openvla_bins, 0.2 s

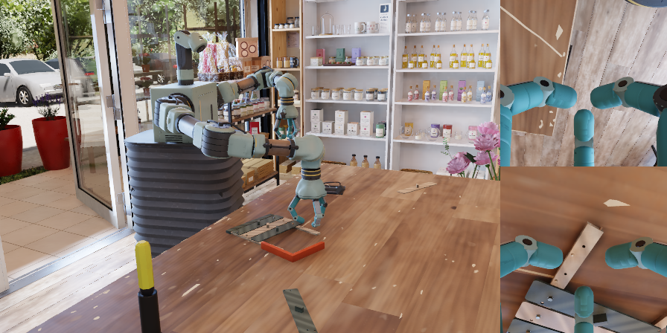R 192 178 1508, 3 97 25, -72 20 -66, 40, tips 0 -28 133, 24 14 133, -24 14 133. L 168 -126 2133, 4 97 25, -98 9 -20, 15, tips 0 15 132, 13 -8 133, -14 -8 133. Base. Camera 592, -3 -97 -25

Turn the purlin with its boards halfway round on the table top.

126 139 131 128 128 128 72 128 128 128 128 128 128 128 128 128 128 128 128 128 128 128 27 128 128 128 128 128 128 128 128 128 128 128 128
